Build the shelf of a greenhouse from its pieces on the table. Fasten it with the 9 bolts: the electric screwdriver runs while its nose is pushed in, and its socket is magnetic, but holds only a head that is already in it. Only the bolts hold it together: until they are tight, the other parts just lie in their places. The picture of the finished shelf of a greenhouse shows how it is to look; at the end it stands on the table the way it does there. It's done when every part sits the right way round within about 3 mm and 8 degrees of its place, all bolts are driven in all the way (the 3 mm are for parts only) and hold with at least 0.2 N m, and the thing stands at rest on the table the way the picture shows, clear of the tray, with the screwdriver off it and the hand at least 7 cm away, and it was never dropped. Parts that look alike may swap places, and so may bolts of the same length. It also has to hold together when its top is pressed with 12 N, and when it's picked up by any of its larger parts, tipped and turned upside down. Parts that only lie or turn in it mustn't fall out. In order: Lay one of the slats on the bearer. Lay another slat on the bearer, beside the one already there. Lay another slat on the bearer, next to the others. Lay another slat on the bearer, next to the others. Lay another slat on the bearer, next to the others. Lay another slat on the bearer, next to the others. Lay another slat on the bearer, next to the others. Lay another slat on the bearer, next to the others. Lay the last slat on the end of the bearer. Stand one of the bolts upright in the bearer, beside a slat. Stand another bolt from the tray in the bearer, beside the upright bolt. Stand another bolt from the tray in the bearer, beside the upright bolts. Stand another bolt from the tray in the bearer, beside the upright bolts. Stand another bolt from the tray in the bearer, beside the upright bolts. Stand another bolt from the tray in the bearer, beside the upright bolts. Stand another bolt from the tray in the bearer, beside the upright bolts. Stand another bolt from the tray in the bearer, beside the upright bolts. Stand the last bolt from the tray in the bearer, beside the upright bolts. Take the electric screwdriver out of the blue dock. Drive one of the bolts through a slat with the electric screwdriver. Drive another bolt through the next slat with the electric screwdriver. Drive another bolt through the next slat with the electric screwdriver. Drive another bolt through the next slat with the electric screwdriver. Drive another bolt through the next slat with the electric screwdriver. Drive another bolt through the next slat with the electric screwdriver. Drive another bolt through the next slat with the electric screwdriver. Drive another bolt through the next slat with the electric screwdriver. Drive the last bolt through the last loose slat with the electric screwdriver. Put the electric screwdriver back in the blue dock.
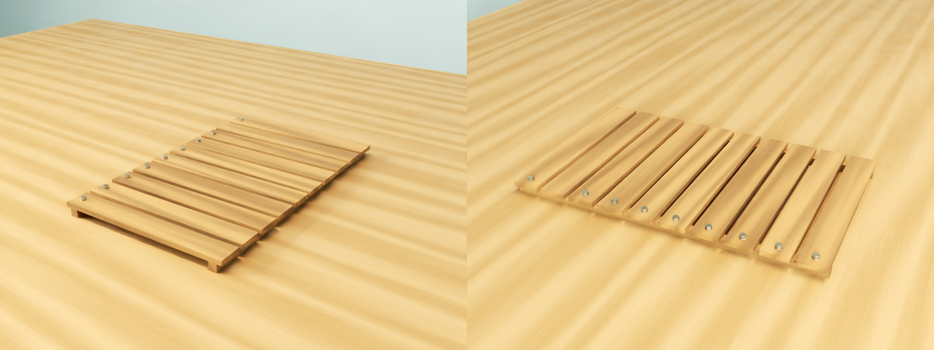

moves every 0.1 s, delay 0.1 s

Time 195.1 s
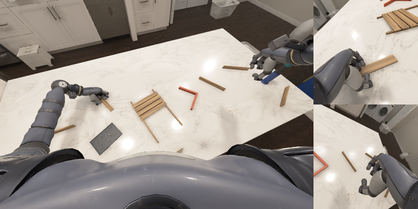C562 R598582329500600500518500598017t517525607i517569608m507544574r490540566l478539559e638566245 L414652334527593475431500427012t518473605i518434607m507456572r490460564l479461558e387608252

Lt500496499m500500497r500500497l501499498
Lt500495499i500504499m500500497l500500498
Li500505499m500500497r500500497l500500498
Lm500500497r500500497l500500498
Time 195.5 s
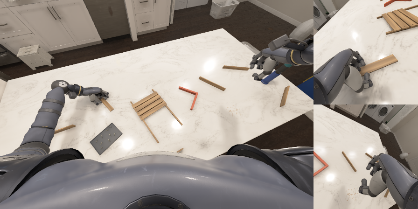C562 R598582329500600500518500598017t517525607i517569608m507544574r490540566l478539559e638566246 L414652334527593475431500427011t518472606i518434607m507456568r490460561l479460555e387608252

Lm500500497l500499498
Lm500500497r500499498l500499498
Lm500500497r500499498l500499498
L500501500m500499498
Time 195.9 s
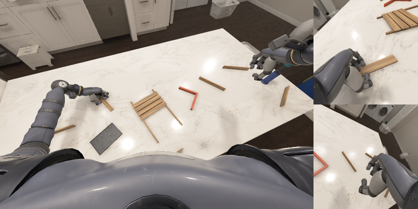C562 R598582329500600500518500598017t517525607i517569608m507544574r490540566l478539559e638566246 L414652334527593475431500427011t518472606i518435607m507456565r491459558l479459552e387608252

L501497500r499499499l500499499
L501490500
L500480499r499499499
L499470499r500498499
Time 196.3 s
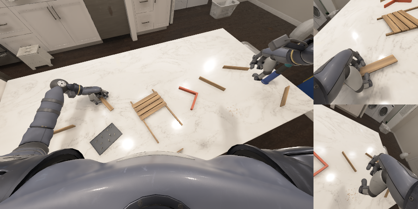C562 R598582329500600500518500598017t517525607i517569608m507544574r490540566l478539559e638566245 L414649333527593475431500427012t518472606i517435607m507455563r490459557l478458551e387607252

L499467500
L499475500
L500486500
L500494500
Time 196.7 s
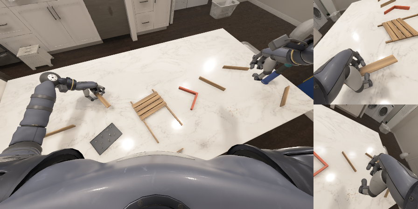C562 R598582329500600500518500598017t517525607i517569608m507544574r490540566l478539559e638566245 L414638333527593475431500427012t518472606i517435607m507455563r490457556l478458551e384604252

L500498500
hold
hold
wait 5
B497500500
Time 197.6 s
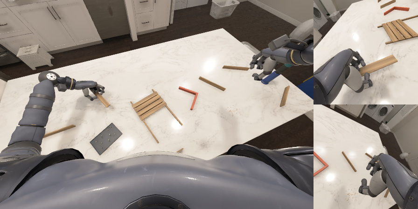C562 R598582329500600500518500598017t517525607i517569608m507544574r490540566l478539559e638566245 L414637333527593475431500427012t518472606i517435607m507455563r490457556l478458551e383603252

B486500500
B472500500
B458500500
B448500500
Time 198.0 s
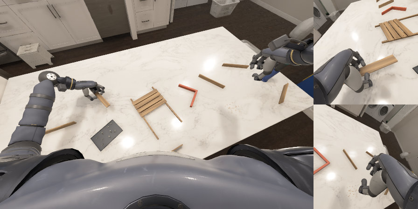C563 R598583329500600500518500598017t517525607i517569608m507544574r490540566l478539559e638566246 L414637333527593474431500427012t518472606i517435607m507455563r490457556l478458551e383603253

B441500501
B439500501
L499500500 B441500501
L500500500 B447500500
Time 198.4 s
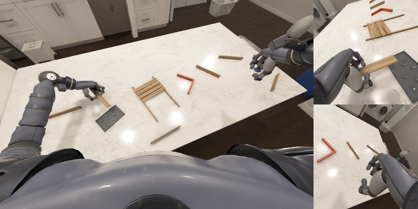C562 R598582329500600500518500598017t517525607i517569608m507544574r490540566l478539559e638566246 L414637333527593475431500427012t518472606i517435607m507455563r490457556l478458551e383603252

B456500500
B468500500
B483500500
hold
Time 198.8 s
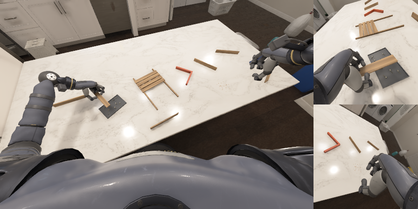C562 R598582329500600501518499598017t517525607i517569608m507544574r490540566l478539559e638566247 L414637334527593475431500427012t518472606i517435607m507455563r490457556l478458551e383603254

hold
hold
hold
hold
